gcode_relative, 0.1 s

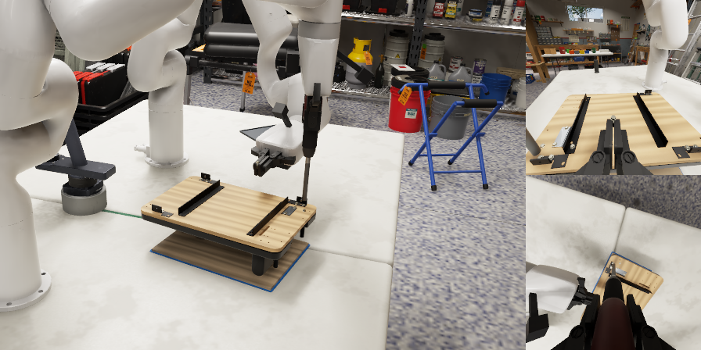R 515 -2 294, 0 0 -100, 26 -97 0, 33. L 414 40 155, -25 -95 -18, -97 26 0, 2. Camera 670 -1010 610, -22 89 -40, 96 26 5

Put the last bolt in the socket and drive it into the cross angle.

T1 G91 G1 X0.0 Y0.0 Z0.0 A0.0 B0.0 C0.0 S0.0
T2 G91 G1 X0.0 Y0.0 Z0.0 A0.0 B0.0 C0.0 S0.0
